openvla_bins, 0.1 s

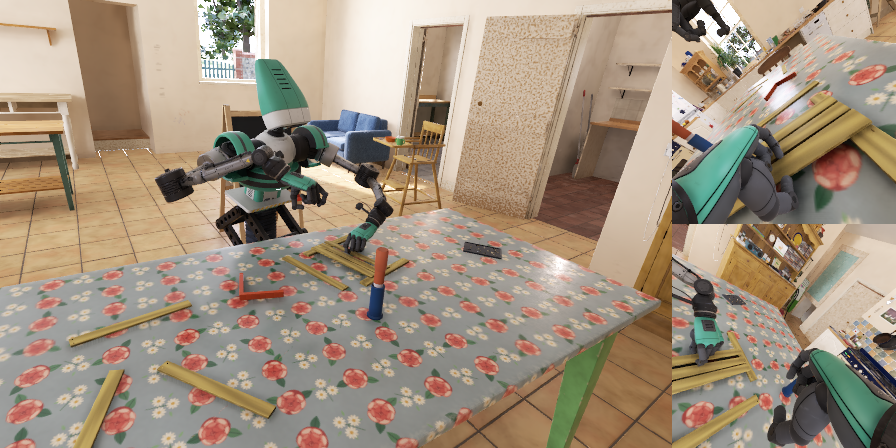R -78 -46 1192, 19 92 35, 97 -13 -19, 25, tips 16 19 106, 16 75 107, 6 44 74, -10 40 66, -21 40 59. L 62 117 1449, -24 95 22, 63 -2 77, 15, tips 17 -26 106, 18 -68 108, 6 -45 63, -10 -43 56, -22 -42 51. Base. Camera 1424, 6 -92 -38

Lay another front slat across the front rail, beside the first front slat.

128 128 128 128 128 128 67 128 128 128 128 128 128 128 128 128 128 128 128 128 128 128 128 128 128 128 128 128 48 128 129 128 128 127 128 128 128 128 128 128 128 128 128 128 128 128 128
